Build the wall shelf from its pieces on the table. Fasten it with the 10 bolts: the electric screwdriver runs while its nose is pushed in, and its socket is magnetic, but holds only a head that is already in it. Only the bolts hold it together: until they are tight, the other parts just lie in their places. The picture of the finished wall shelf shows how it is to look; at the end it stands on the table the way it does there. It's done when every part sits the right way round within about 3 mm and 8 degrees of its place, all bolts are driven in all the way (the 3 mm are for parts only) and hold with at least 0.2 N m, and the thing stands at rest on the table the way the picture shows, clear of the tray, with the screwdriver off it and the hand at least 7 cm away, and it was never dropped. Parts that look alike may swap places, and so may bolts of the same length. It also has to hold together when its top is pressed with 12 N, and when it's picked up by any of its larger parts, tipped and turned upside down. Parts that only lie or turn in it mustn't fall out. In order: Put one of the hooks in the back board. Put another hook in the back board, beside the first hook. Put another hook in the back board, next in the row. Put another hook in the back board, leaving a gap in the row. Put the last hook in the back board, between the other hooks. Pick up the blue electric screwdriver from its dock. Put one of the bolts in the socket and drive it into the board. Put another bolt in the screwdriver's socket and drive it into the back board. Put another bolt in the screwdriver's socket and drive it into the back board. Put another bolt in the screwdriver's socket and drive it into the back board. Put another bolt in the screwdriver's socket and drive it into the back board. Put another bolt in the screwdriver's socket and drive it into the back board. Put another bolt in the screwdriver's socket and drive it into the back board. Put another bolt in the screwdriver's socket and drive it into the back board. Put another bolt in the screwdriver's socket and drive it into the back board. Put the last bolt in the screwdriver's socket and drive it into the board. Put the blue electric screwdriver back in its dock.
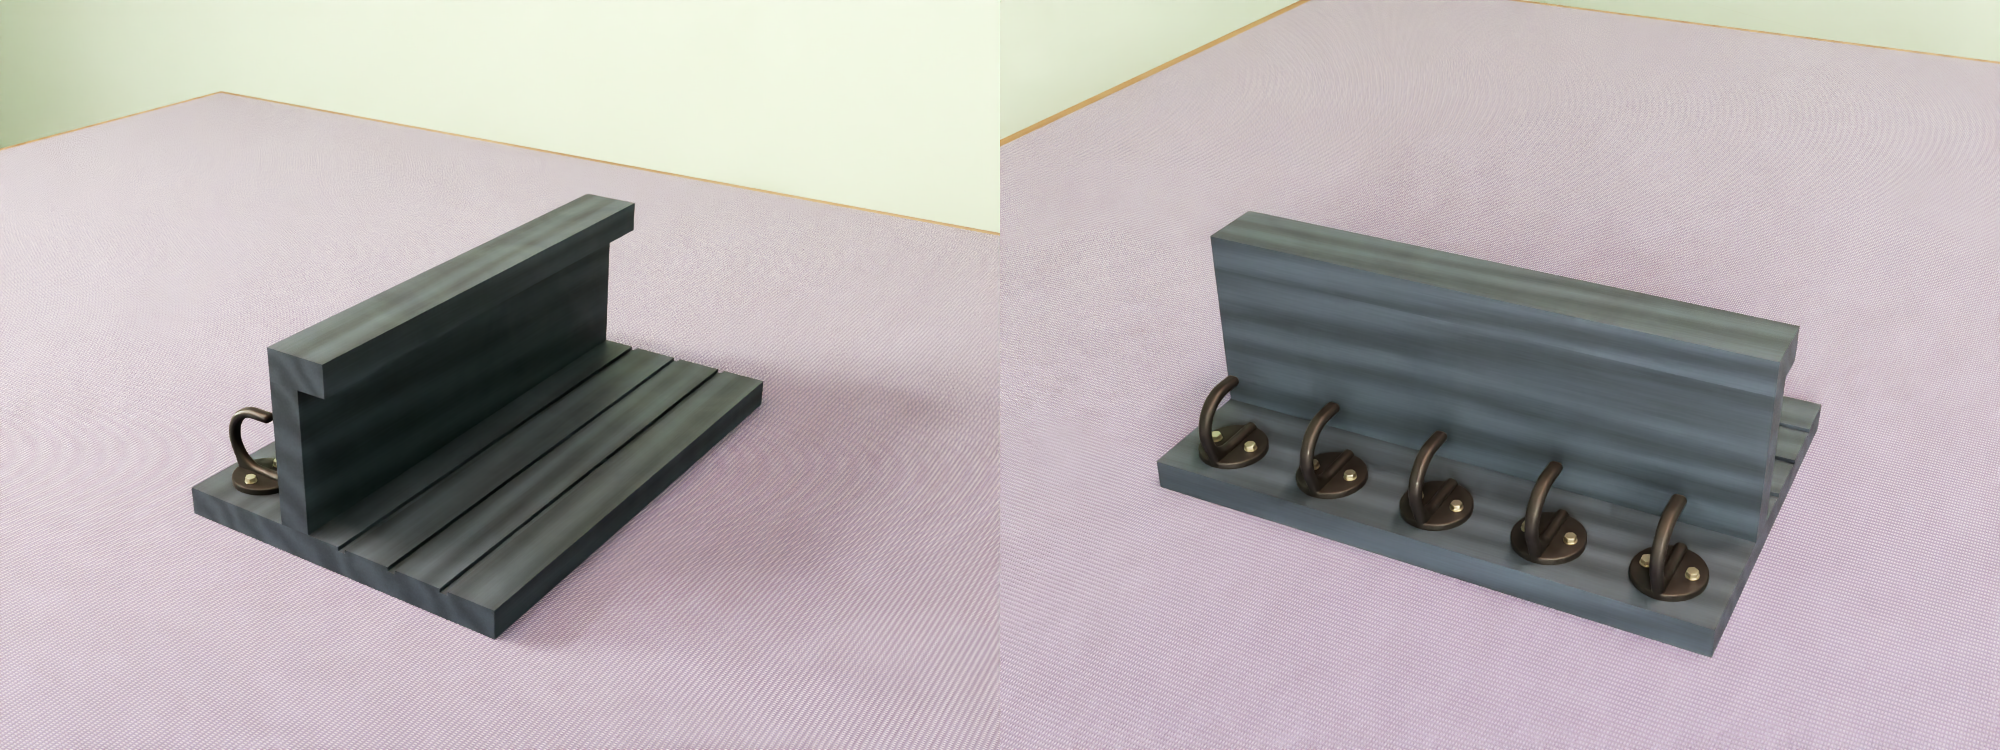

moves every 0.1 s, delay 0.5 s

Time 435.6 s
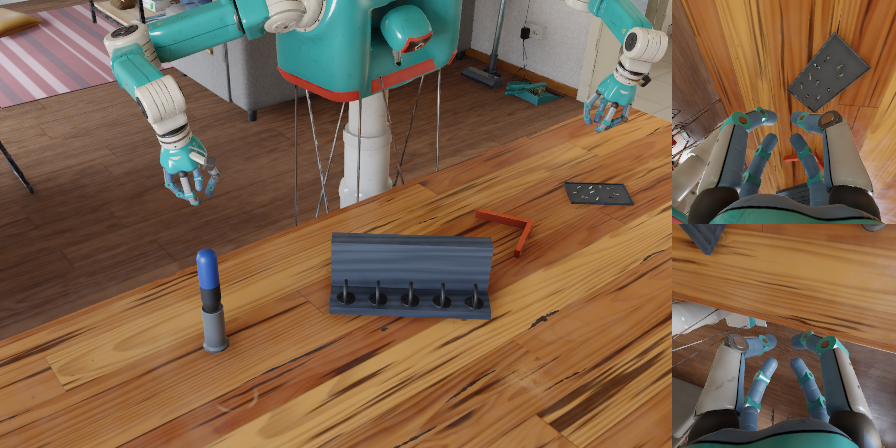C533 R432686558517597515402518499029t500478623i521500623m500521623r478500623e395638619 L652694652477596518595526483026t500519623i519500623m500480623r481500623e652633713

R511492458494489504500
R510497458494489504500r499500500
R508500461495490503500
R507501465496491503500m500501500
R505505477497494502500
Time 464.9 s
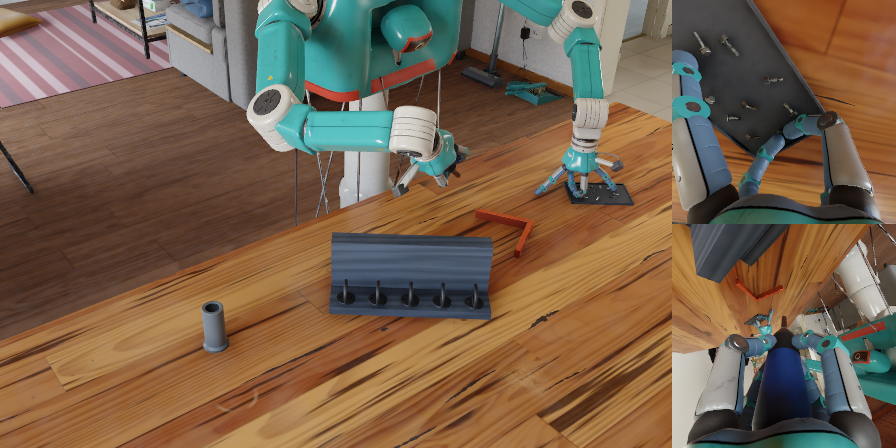C533 R547667554535562570489429569028t500480623i520500623m500521623r479500622e473648561 L644738646499600499508499400004t500508611i596500608m500491611r407500611e645653712

Ri458498464m502458466r541498465
Ri458498464m502458466r541498465
Ri458498464m502458466r541498465 Lt500501501
Ri458498464m502458466r541498465
Ri458498464m502458466r541498465
Ri458498464m502458466r541498465 L499499501t500502501
Ri458498464m502458466r541498465 L499500501
Ri458498464m502458466r541498465 L499501501t500496501m500505501
Ri458498464m502458466r541498465 Lt500496501
Ri458498464m502458466r541498465 Lt500496501
Ri458498464m502458466r541498465 Lt500500499m500501499r497500497
Ri458498464m502458466r541498465 Lt500498497i499500501m500504496r499500499
Ri458498464m502458466r541498465 Li497500503m500505496r501500501
Ri458498464m502458466r541498465 L499500501t500497498i496500504r503500502
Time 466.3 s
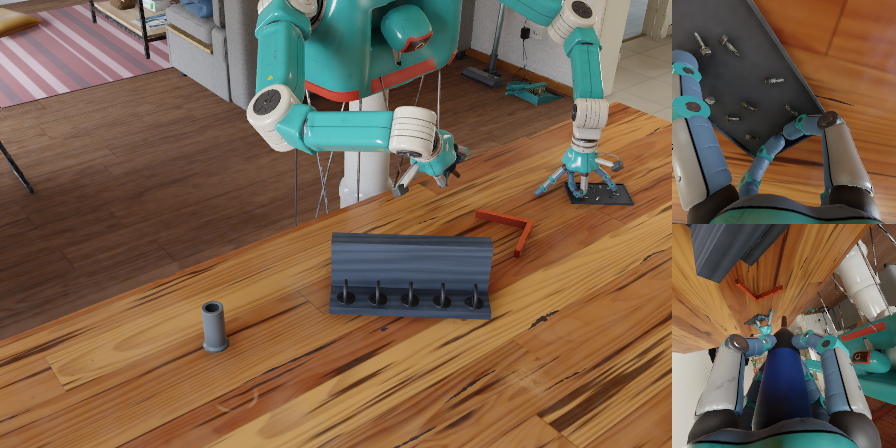C533 R547667554535562570489429569028t500480623i520500623m500521623r479500622e473648561 L644738646499600499508499400002t500508611i596500608m500492611r407500611e645653712

Ri458498464m502458466r541498465 L499497501i495500504r503500502
Ri458498464m502458466r541498465 L500495501i495500504r503500502
Ri458498464m502458466r541498465 L500493501i495500504r505500504
Ri458498464m502458466r541498465 L500491501i495500504r506500504
Ri458498464m502458466r541498465 L499489501i494500504
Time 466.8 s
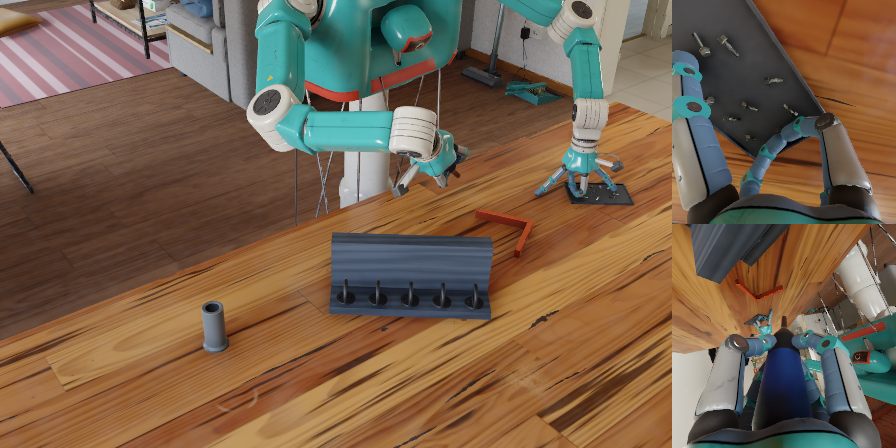C533 R547667554535562570489429569028t500480623i520500623m500521623r479500622e473648561 L644739646499600499508499400000t500506610i595500609m500494610r408500613e645653712

Ri458498464m502458466r541498465 L499489501i494500504m500505496r502500501
Ri458498464m502458466r541498465 L499493501i495500503r502500501
Ri458498464m502458466r541498465 Li495500503r503500501
Ri458498463m502458466r541498465 Lr503500502
Ri458498463m502458466r541498465 Li497500502r504500502
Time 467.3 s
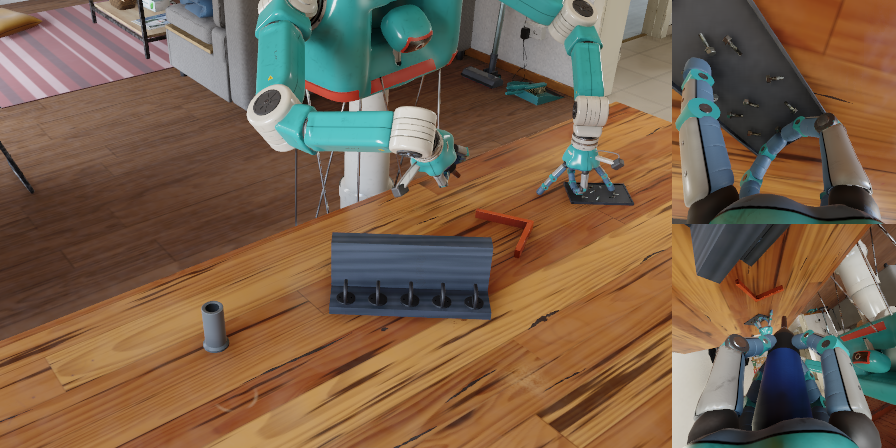C533 R547667554535562570489429569028t500480623i520500623m500521623r479500622e473648561 L644736646499600499508499400000t500506610i589500615m500495611r414500617e645652712

Ri458498463m502458466r541498465 Li498500501
Ri458498463m502458466r541498465 Lr502500501
Ri458498463m502458466r541498465 Lr502500501
Ri458498463m502458466r541498465 Li499500500
Ri458498463m502458466r541498465 Lm500504497r500500499
Ri458498463m502458466r541498465 Lt500498499i501500499r498500499
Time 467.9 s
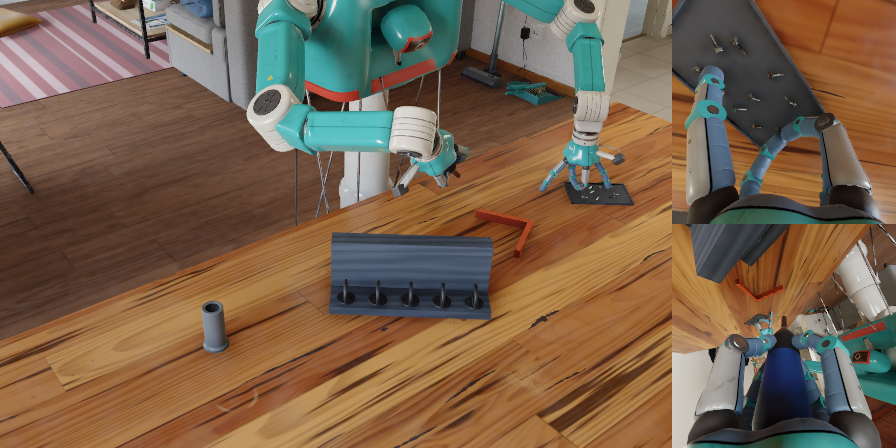C533 R547667554535562570489429569028t500480623i520500623m500521623r479500622e473648561 L643734646499600499508499400000t500506610i580500620m500495611r420500620e646651713

Ri458498463m502458466r541498465 Li503500498m500503498r496500498
Ri458498463m502458466r541498465 Li504500498r496500498
Ri458498463m502458466r541498465 Li504500498r496500498
Ri458498463m502458466r541498465 Li503500498
Ri458498463m502458466r541498465 Li503500499r497500498
Ri458498463m502458466r541498465 Li502500499
Ri458498463m502458466r541498465 Li502500499r498500499
Ri458498463m502458466r541498465 Li501500499
Ri458498463m502458466r541498465 Lr499500499
